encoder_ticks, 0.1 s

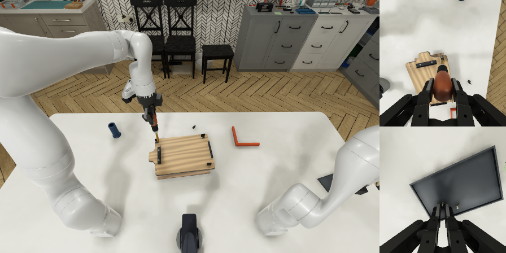R joints -53 38 24 120 -33 28 95, 191 -684 788, 0 0 -100, -13 -99 -1, 8. L joints 37 14 14 97 -4 69 -107, 416 155 1037, 1 -1 -100, 100 -9 1, 34. Camera -84 -1 1581, 63 -1 -77, -1 -100 0
1448,2482,2326,3415,1672,2371,3124,8,2473,2202,2212,3153,2006,2837,831,34

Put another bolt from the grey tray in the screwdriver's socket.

1446,2483,2323,3414,1670,2370,3126,9,2473,2201,2212,3152,2006,2838,830,0
